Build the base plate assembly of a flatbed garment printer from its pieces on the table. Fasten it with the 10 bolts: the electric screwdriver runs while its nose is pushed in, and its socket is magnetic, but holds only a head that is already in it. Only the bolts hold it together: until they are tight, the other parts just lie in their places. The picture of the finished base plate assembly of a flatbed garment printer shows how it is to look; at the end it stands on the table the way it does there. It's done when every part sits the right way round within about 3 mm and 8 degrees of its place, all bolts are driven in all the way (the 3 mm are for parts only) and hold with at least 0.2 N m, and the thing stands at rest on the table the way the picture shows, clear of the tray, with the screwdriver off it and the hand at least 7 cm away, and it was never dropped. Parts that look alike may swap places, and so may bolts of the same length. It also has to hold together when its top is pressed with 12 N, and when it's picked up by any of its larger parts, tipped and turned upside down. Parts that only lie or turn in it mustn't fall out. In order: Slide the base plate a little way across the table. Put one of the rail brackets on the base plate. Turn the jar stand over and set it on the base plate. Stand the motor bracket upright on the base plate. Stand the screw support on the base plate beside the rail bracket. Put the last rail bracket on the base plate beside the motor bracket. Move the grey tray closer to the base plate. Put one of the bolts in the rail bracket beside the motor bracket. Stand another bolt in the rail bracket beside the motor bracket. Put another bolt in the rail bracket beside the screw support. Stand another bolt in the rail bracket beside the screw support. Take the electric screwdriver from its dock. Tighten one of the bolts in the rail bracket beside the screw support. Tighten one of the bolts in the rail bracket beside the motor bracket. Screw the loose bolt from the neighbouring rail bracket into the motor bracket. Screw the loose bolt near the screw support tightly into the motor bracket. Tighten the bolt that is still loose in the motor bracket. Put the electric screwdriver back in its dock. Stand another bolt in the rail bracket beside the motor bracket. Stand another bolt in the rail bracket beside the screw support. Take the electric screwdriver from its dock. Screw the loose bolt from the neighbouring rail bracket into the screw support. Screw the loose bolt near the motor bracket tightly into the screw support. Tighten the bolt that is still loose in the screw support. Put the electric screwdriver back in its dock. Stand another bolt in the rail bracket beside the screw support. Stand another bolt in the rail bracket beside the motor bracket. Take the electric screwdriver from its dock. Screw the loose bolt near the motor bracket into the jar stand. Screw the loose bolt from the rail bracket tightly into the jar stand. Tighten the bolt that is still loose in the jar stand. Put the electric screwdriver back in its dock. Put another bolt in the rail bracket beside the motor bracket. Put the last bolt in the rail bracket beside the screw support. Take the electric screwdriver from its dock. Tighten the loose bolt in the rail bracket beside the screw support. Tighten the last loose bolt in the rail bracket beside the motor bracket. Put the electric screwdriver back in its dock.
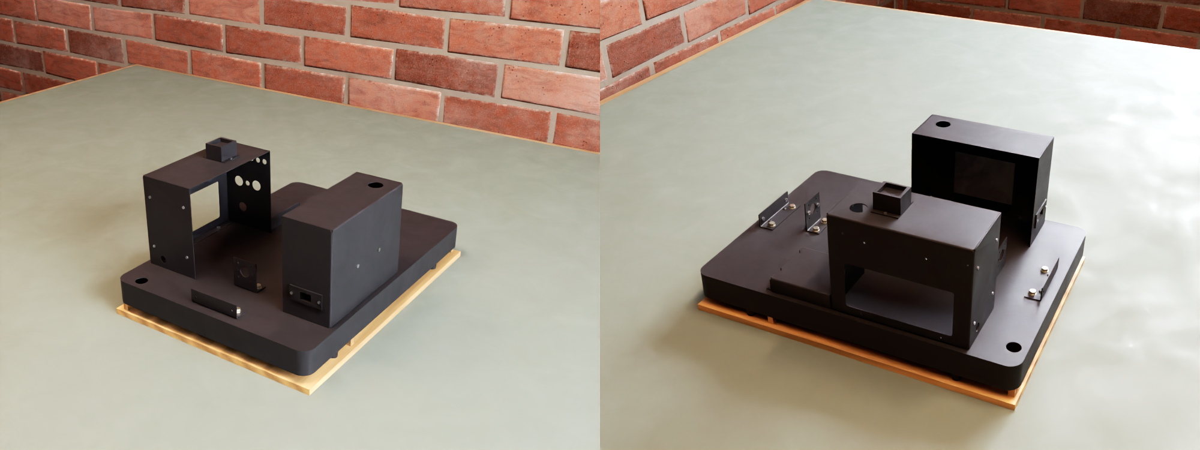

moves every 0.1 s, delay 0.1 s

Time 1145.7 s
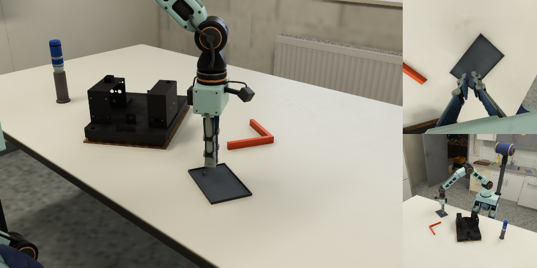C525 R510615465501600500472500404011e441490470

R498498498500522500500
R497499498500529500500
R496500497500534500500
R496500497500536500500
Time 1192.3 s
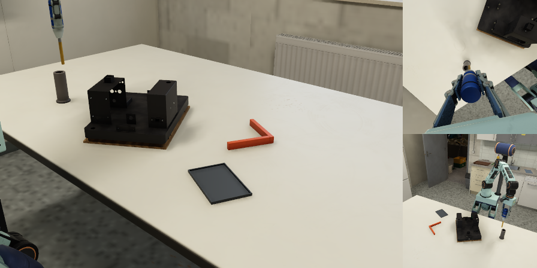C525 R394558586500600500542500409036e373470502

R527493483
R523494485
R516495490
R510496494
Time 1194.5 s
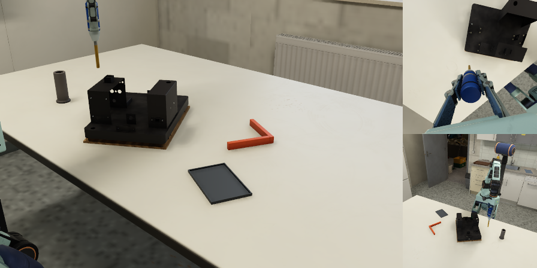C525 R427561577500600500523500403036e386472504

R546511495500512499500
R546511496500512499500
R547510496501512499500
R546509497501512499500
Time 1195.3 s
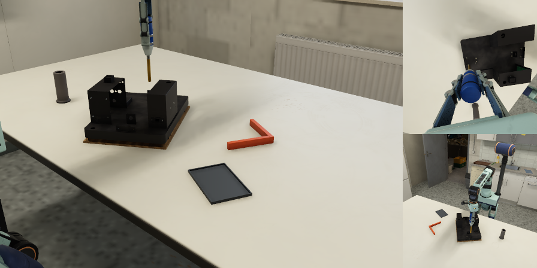C525 R469571574500600500487500401036e407489514

R518503499500504499500
R510501499500502499500
hold
R501498500
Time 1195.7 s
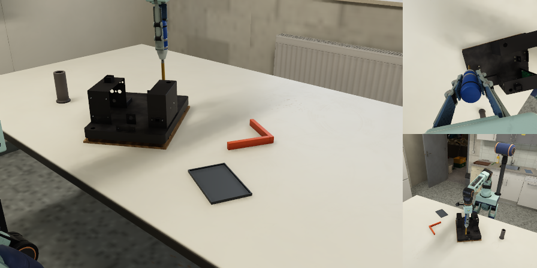C525 R474573574501600500482500402036e410492514

hold
hold
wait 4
R499499500
R497500500
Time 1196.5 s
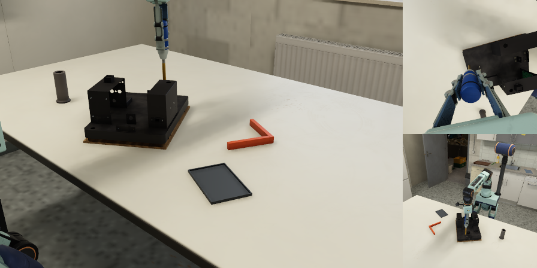C525 R474573574501600500483500402036e410492514

R494502501
R493507502
R493512502e494502505
R495513501
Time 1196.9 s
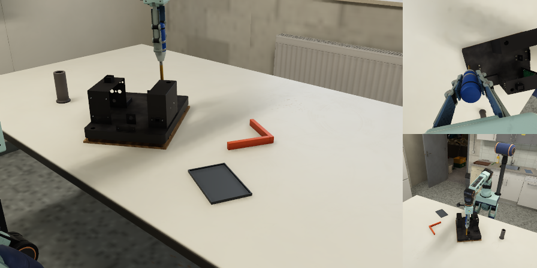C525 R471576575501600500483501402036e408492515

R497510500
R499505500
R499503499
hold
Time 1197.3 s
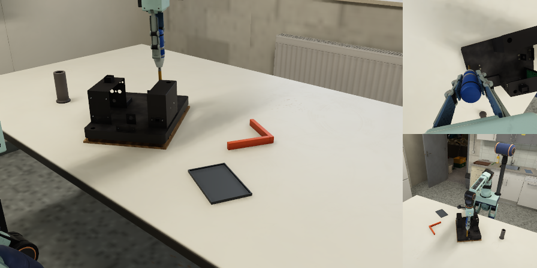C525 R471580575501600500482500402036e407492516

hold
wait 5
R500499500
R500501500
R500503500
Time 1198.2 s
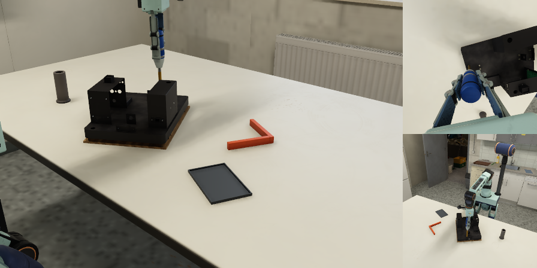C525 R471580575501600500483500402036e407492516

hold
R500501499
hold
hold
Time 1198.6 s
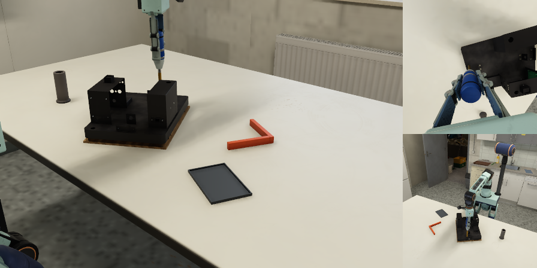C525 R471581575501600501483501402036e407492516

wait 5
R500500499
hold
hold
R501500499
hold
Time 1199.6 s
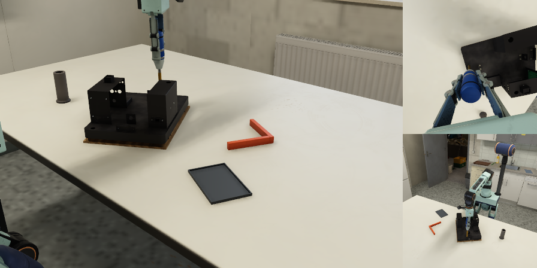C525 R471581575501600501483501402036e407492516

hold
R500500499
hold
hold
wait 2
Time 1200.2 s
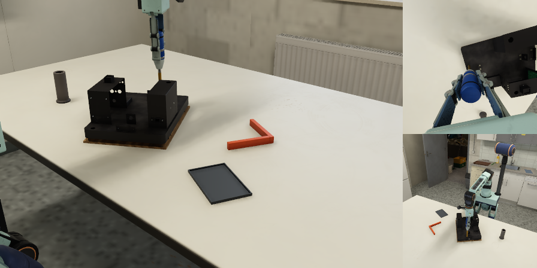C525 R471581575501600501483501402036e407492516

R500500498
hold
R500500499
R500500500499500501500
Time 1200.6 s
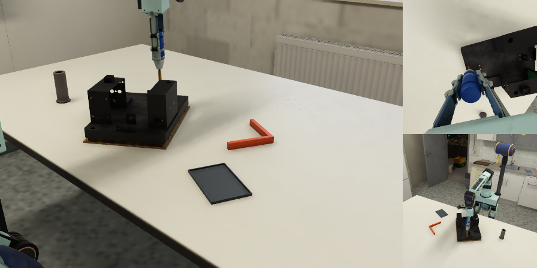C525 R471581574501600501482501402036e407492516

hold
hold
hold
hold
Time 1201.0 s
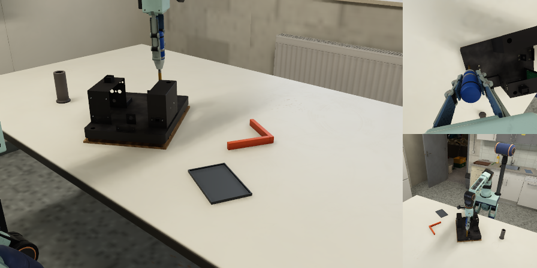C525 R471581574500600500482500402036e408492516

hold
R499500502
R499500503
hold
hold
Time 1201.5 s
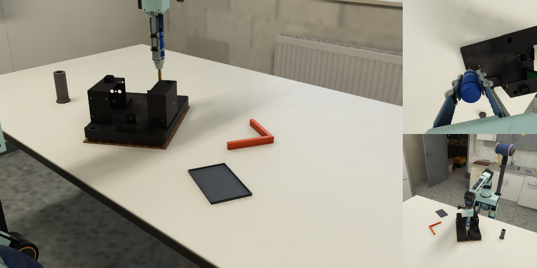C525 R471581575501600499482499402036e408493516

R500500501
hold
hold
hold
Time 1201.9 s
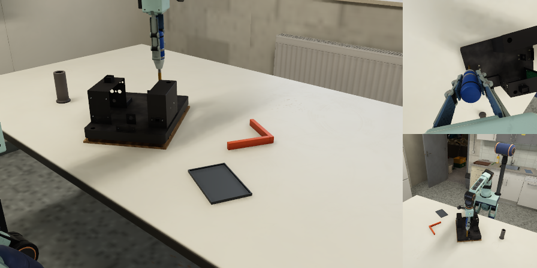C525 R471580575500600499482499402036e408493517

hold
hold
R500503501
R500505502
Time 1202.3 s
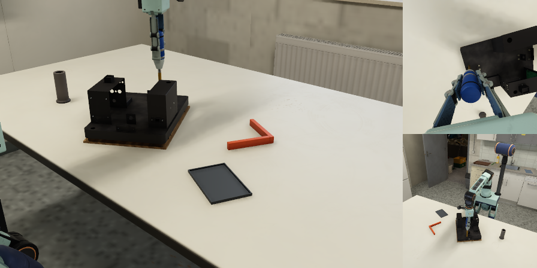C525 R471581575500600499482499402036e408493517

R500506502
hold
hold
hold
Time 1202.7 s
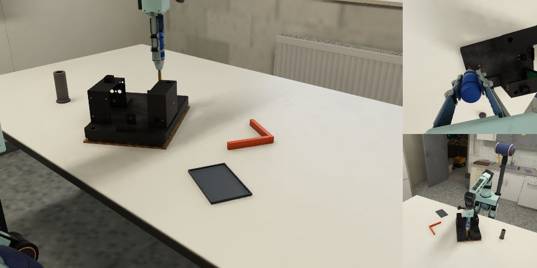C525 R471581575501600499482499402036e408494517

hold
R500503500
hold
hold
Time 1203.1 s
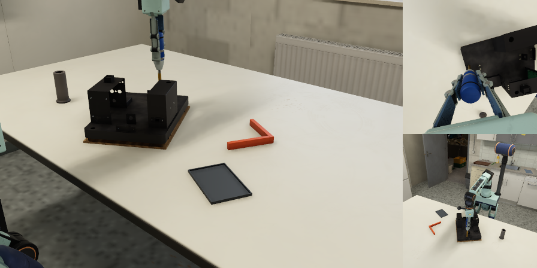C525 R470581575500600500482500402036e408493517

hold
hold
hold
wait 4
R501504500
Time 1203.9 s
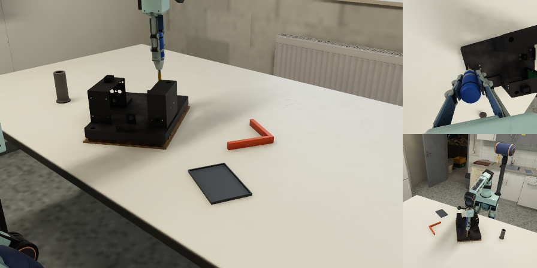C525 R470581575500600500482500402036e408493517

R501506500
hold
hold
hold
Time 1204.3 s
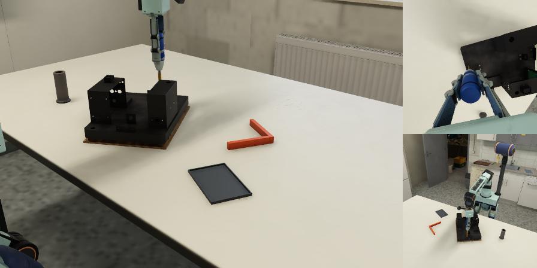C525 R471582575500600500483500402036e408493517

R500505500
hold
hold
hold
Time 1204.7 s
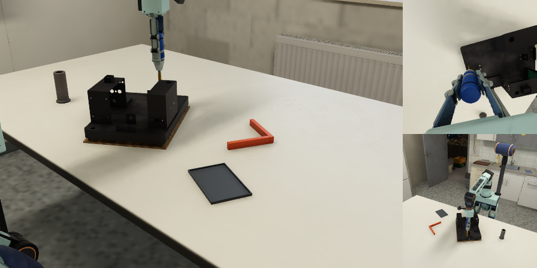C525 R470582575501600500483500402036e408493517

hold
hold
hold
R500505500
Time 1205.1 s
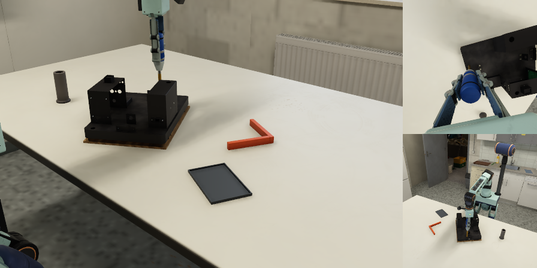C525 R470582575500600500483500402036e408493517

hold
hold
hold
hold
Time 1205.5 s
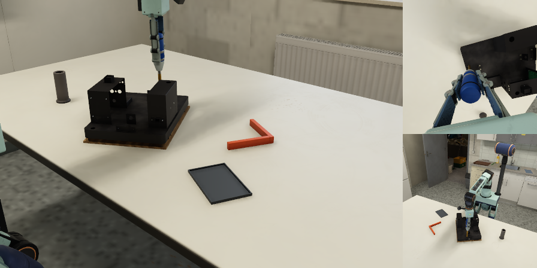C525 R470582575500600500483500402036e408493517

hold
hold
hold
hold
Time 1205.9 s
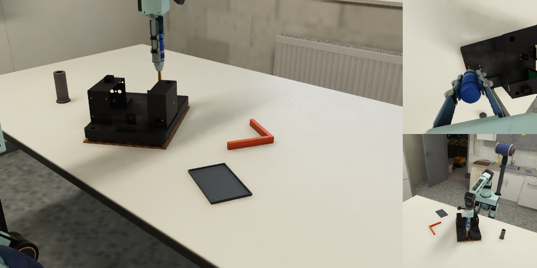C525 R470582575501600500483500402036e408493517

R501504500
hold
hold
hold
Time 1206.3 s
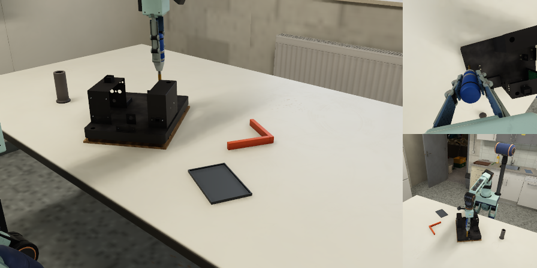C525 R471582575500600500483500401036e408494517

hold
hold
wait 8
R500501500
R501499500
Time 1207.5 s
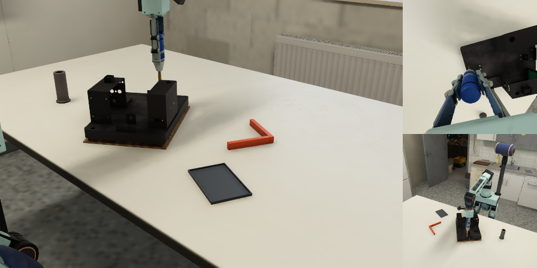C525 R471582575500600500483500402036e408493517

R501498500
R500496499
hold
hold
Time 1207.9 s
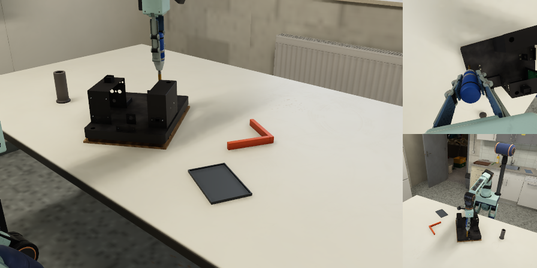C525 R471582575500600500482500402036e408493516

hold
hold
hold
R500498500
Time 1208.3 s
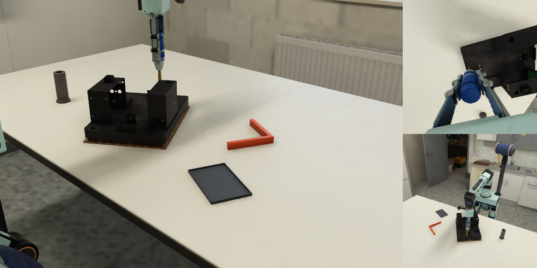C525 R471581575500600500482500402036e408493516

R500497500
hold
R500497500
hold
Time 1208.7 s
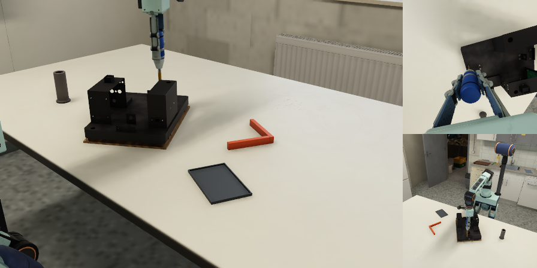C525 R471580575500600500482500402036e408492516

hold
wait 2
R500497499
R500493499
R499488494
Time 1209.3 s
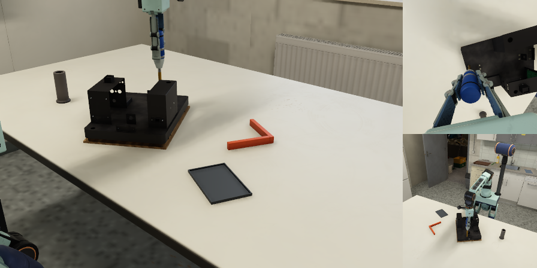C525 R471580575500600500482500402036e408492516

R498485488
R497484478
R496485468
R495489458
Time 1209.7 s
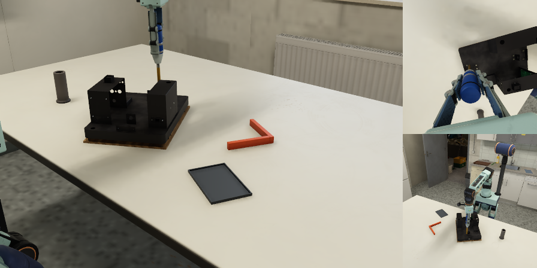C525 R470573566501600501482501402036e404484510

R494494452
R493497450
R493498449
R492499449
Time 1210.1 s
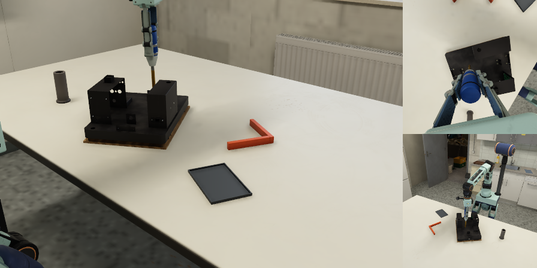C525 R467572544501600501483501402036e398472497

R491500449
R491500450
R492500451
R494500455
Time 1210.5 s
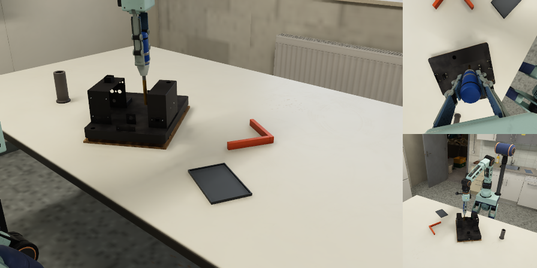C525 R463572522501600501483501402036e393464484

R496499461
R497498469
R498498480
R499499490
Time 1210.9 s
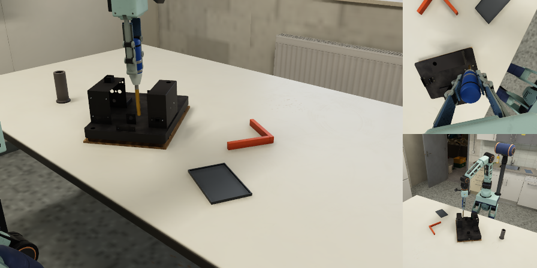C525 R462572508500600501482501402036e391461476

hold
hold
hold
hold
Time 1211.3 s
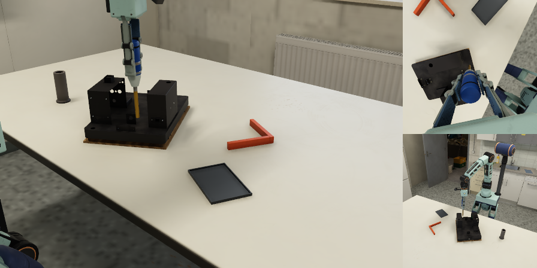C525 R462572507500600500482500402036e391461476

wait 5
R498500500
R496502501
R494505502
R492509502
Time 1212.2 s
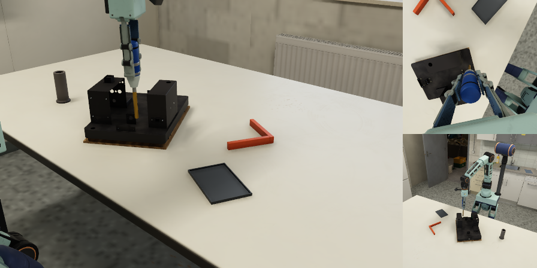C525 R460574508500600500482500402036e391461476

R493512501
R496512500
R499509500
R500505500
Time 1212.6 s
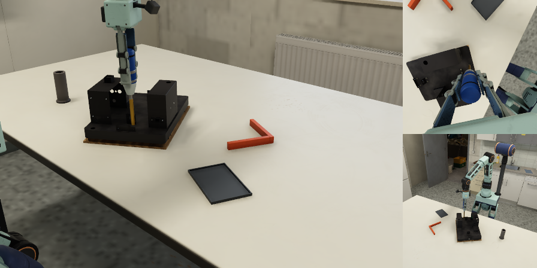C525 R458579508500600500482500402036e391461477

R500502500
hold
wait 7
R500501500
R500503500e499505502
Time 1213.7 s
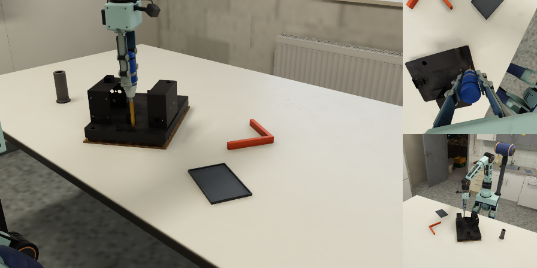C525 R458580508500600500482500402036e392462478

R500504499
hold
R500499500
hold
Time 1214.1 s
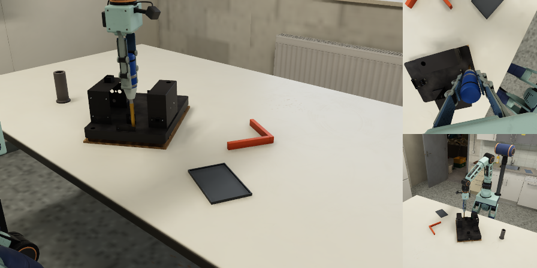C525 R458581508500600500482500402036e391463478

hold
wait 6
R500500500
R500503500
R500505500
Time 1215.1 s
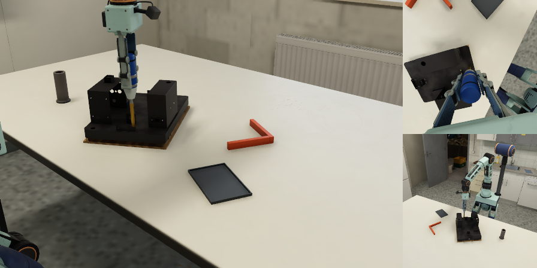C525 R458581508500600500482500402036e392463479

hold
hold
R500503500
hold
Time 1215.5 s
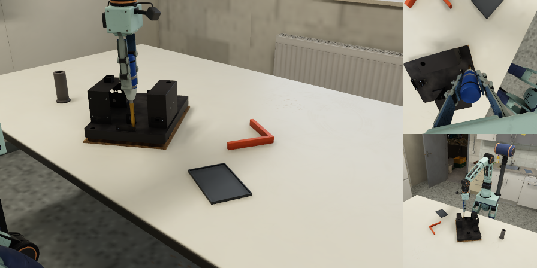C525 R458582508500600500482500402036e392463479

hold
hold
hold
hold
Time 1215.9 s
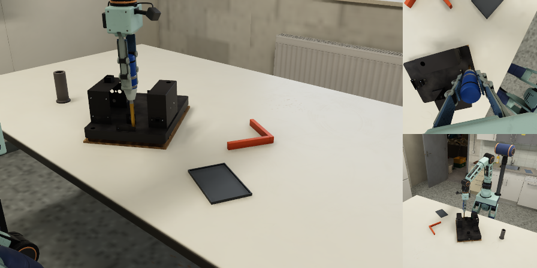C525 R458582508500600500482500402036e392463479

hold
hold
hold
hold
